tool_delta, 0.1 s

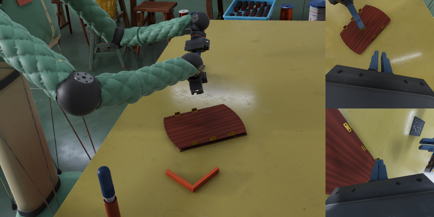R 79 770 1332, 14 83 54, -3 -54 84, 0. L 76 739 1490, -19 75 -63, -70 35 62, 9. Camera 1655, -5 54 84, 100 9 0

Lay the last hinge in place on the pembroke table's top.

R486499527530510485500 L468533469487485528501
